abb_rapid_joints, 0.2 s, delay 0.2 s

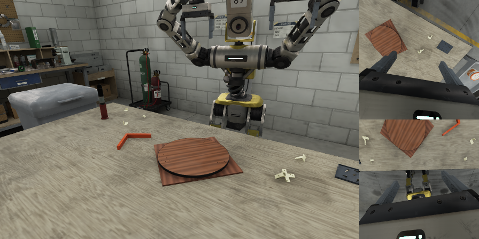R joints 135 25 -92 77 -51 115 -119, 387 -116 471, 0 1 -100, -1 -100 -1, 110. L joints 145 27 -118 58 -49 116 -152, 449 237 495, 0 0 -100, 0 100 0, 110. Torso joints 357. Base. Camera 1301 225 481, -84 -40 -37, -42 91 -4
T_ROB_R: MoveAbsJ [135.3,25.3,-91.5,77.3,-51.4,114.7,-119.4], vmax, fine, tool0;
T_ROB_R: g_MoveTo 110.0;
T_ROB_L: MoveAbsJ [144.6,27.2,-118.4,57.8,-49.4,115.5,-152.4], vmax, fine, tool0;
T_ROB_L: g_MoveTo 110.0;
Set_torso [357.1];
Set_base [0.0,0.0,0.0];

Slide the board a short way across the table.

T_ROB_R: MoveAbsJ [136.4,26.3,-94.6,78.5,-50.7,111.6,-118.4], vmax, fine, tool0;
T_ROB_R: g_MoveTo 106.0;
T_ROB_L: MoveAbsJ [144.4,28.0,-118.4,60.0,-49.6,113.7,-151.3], vmax, fine, tool0;
T_ROB_L: g_MoveTo 105.0;
Set_torso [356.1];
Set_base [-0.1,0.1,0.0];
